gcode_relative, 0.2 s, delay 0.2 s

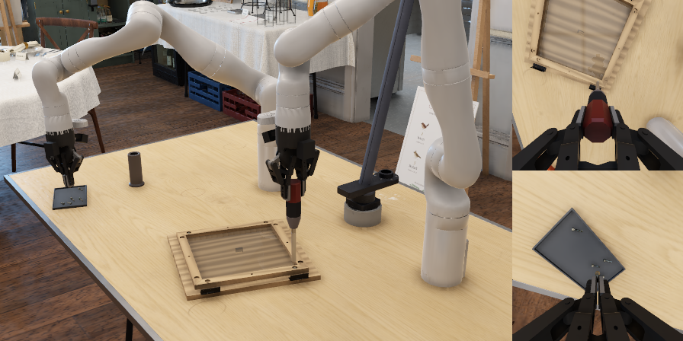R 599 -589 73, -1 12 -99, -46 88 11, 2. L 331 126 224, 0 2 -100, -100 -4 0, 32. Camera 1166 1222 821, -52 -77 -37, -83 56 -2

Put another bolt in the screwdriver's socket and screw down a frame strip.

T1 G91 G1 X-7.1 Y23.4 Z0.8 A3.3 B-3.0 C11.9 S0.2
T2 G91 G1 X21.6 Y-29.2 Z22.5 A0.0 B0.0 C0.0 S22.3
